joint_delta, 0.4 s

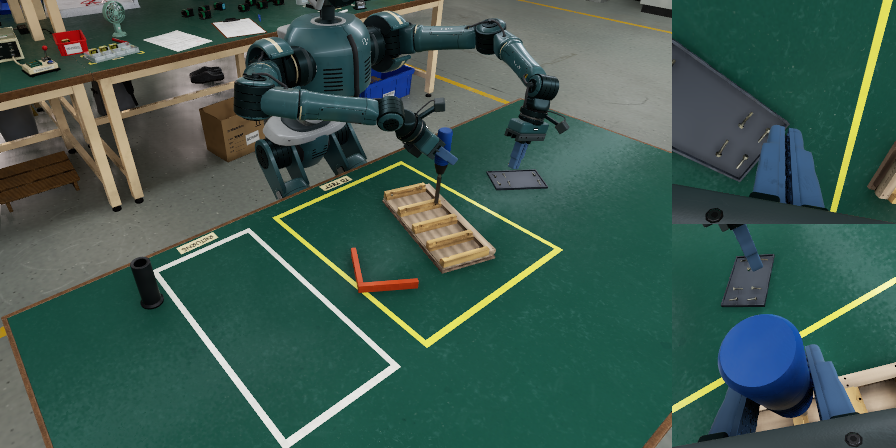R joints 105 39 -106 97 -59 34 -27, 537 -29 929, 27 72 -64, 94 -35 0, 35. L joints 101 33 -110 65 -62 73 19, 587 202 844, 1 -26 -96, -13 -96 26, 2. Torso joints 267. Base. Camera 1223 -915 1535, -63 49 -60, 62 78 -1

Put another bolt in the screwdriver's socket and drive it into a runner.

R495499498500498496498466 L480548543556630413843498 B500500500
